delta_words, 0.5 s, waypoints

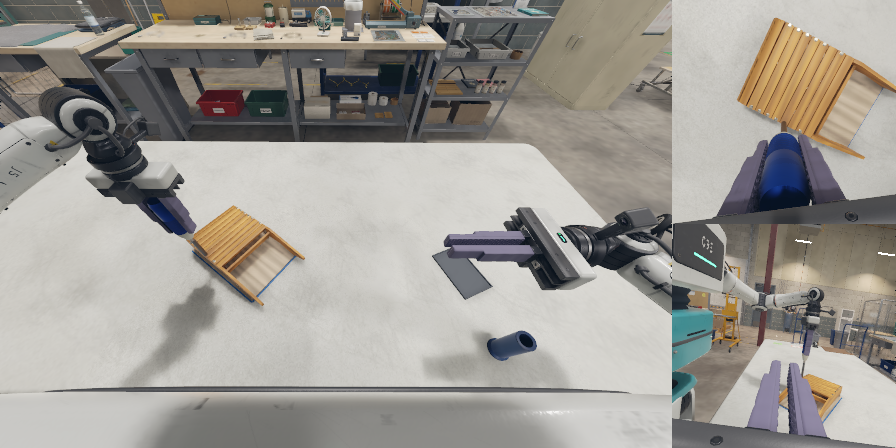R 193 306 194, -100 0 0, 0 0 100, 10. L -361 413 315, 0 100 0, 100 0 -1, 37. Base. Head 0 52. Camera 610, 0 79 62, 100 0 0

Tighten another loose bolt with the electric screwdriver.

R right 0 tipaway 0 open 1 L right 0 tipaway 0 close 37 B500500500 E500501
